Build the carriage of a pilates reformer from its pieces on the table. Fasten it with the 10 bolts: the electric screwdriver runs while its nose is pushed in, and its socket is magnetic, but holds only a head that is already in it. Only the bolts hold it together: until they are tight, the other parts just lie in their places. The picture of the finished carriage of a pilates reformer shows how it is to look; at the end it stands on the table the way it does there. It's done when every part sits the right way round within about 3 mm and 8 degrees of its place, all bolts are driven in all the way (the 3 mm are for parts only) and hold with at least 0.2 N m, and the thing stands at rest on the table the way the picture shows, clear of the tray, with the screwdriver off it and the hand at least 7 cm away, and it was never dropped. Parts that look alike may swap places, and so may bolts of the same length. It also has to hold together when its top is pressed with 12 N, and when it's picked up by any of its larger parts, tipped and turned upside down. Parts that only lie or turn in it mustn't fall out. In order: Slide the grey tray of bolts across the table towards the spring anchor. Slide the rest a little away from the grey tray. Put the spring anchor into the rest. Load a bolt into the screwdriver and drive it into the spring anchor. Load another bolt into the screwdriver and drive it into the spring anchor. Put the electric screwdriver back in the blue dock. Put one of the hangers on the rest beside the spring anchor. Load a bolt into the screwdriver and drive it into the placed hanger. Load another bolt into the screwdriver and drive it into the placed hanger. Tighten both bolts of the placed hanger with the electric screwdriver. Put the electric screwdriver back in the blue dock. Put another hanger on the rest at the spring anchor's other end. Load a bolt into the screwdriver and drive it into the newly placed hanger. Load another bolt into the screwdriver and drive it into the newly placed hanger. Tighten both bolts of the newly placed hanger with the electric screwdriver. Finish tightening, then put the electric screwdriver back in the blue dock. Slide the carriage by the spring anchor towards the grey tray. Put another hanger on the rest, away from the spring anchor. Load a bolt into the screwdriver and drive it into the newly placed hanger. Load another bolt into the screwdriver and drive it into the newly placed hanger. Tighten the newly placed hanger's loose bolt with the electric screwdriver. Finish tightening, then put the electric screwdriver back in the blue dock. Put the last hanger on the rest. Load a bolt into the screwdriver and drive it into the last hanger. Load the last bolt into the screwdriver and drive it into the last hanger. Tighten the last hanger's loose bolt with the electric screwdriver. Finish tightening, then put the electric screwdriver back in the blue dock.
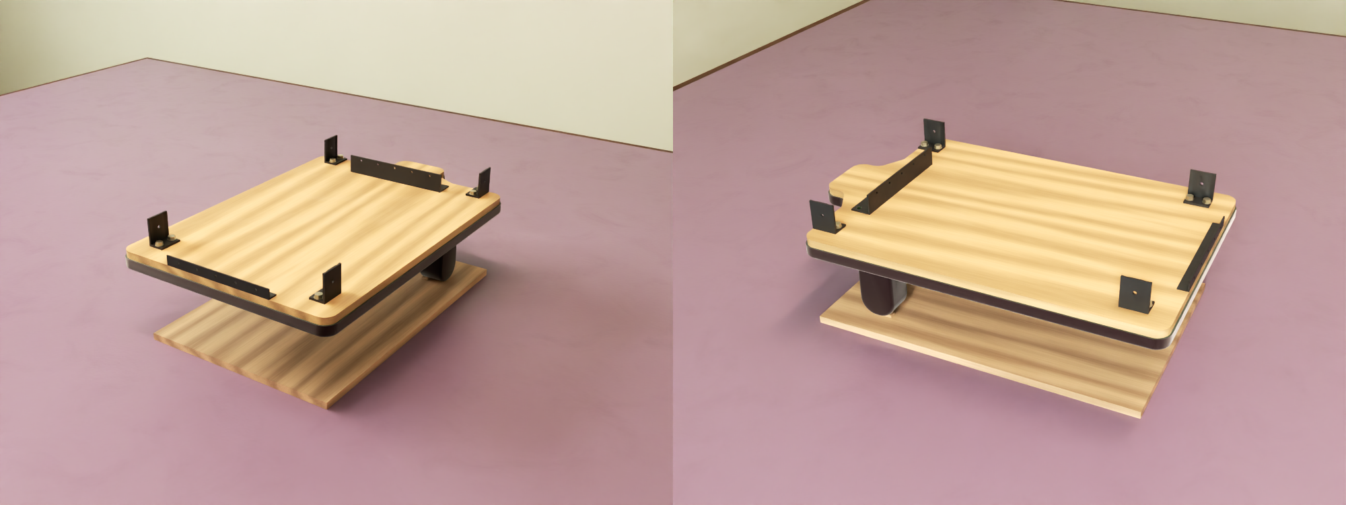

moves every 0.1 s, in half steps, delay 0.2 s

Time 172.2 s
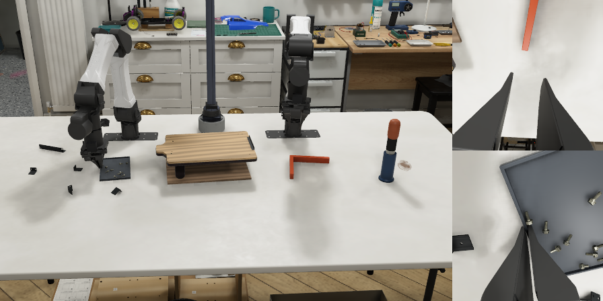C526 R393704636506599490600494504004 L549666635491597477600507494029

hold
R428474340435528524500
R437482363446524523500
R446492393458518520500
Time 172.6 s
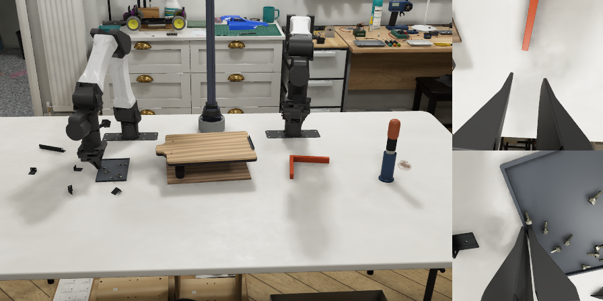C526 R392704635504599490600495498004 L549666635491597477600507494029

R456504430476514514500
R466512462488510512500
R469512467490510511500
R469512467490510511500
hold
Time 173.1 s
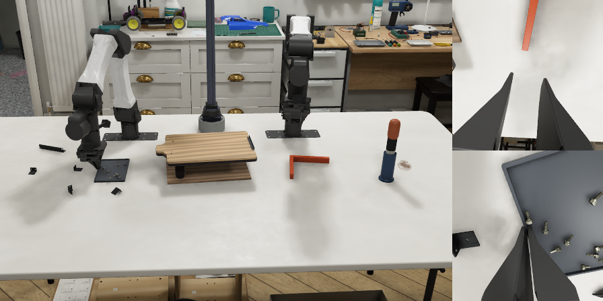C526 R392704635504599490600496498004 L549666635491597477600507494029

hold
hold
hold
hold
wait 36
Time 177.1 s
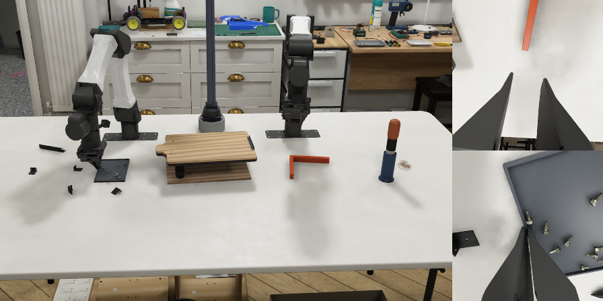C526 R392704635504599490600496499003 L549666635491597477600507494029

hold
hold
hold
hold
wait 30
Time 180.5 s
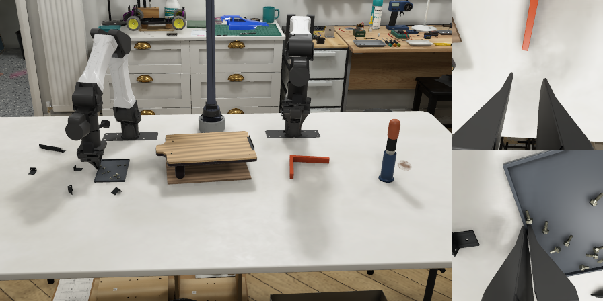C526 R392704635504599491600496499003 L549666635491597477600507494029

hold
hold
hold
hold
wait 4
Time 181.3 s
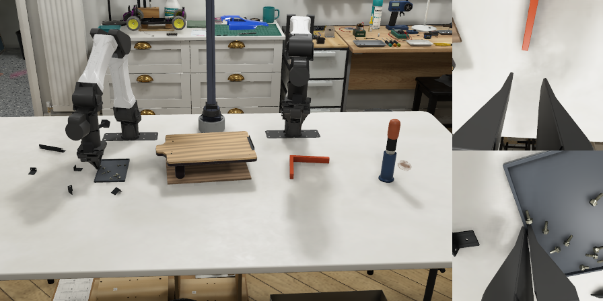C526 R392704635504599491600496499003 L549666635491597477600507494029

hold
hold
hold
hold
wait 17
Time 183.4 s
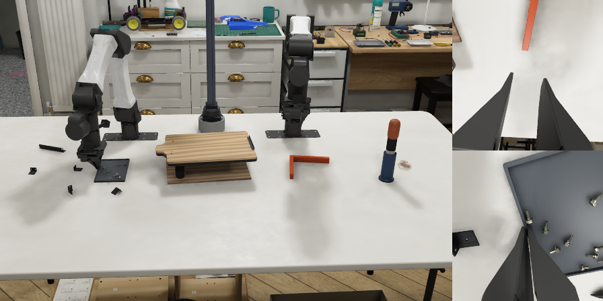C526 R392704635504599491600496499003 L549666635491597477600508494029

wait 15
R481504476492508507500 L484504505507498503500
R495492491495502503514 L470504504508496502497
R499490494494502501507 L445508509514492503507
R501490497496502500500 L420514517519486505496
R500486496 L395522527525478506500
R499482494492502502500 L378526537528470504497
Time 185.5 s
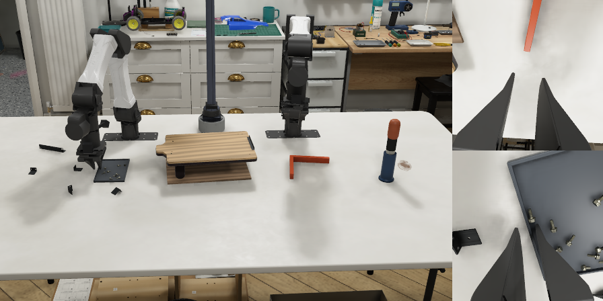C526 R391704635504599490600496500010 L545667636491597479599508494026

R497472490488502503500 L373530545532464502500
R496458486483502503500 L376532546531462498500
R485440486478508506500 L395540539526464496500
R471426490477516509505 L419548532520466495500
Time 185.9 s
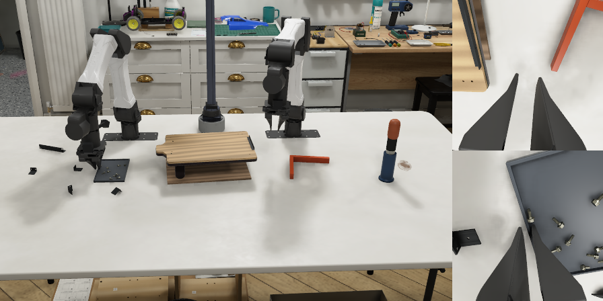C526 R391703635504599489600496500010 L527671641489599490599511502019

R446424499480530510500 L447546520514472496500
R420428515486544508506 L469542511510478497503
R397448533498558504500 L484538505
R382472556511570498506 L490532499505490497496
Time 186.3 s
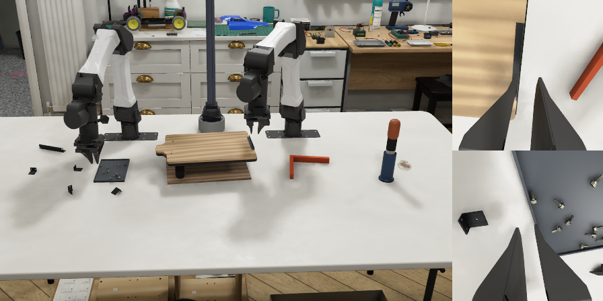C526 R388695634500598480600499494021 L515676646491600498599509514020

R377484575518576494500
R378492589520580490506
R385496601521580488500
R391494611520580486506
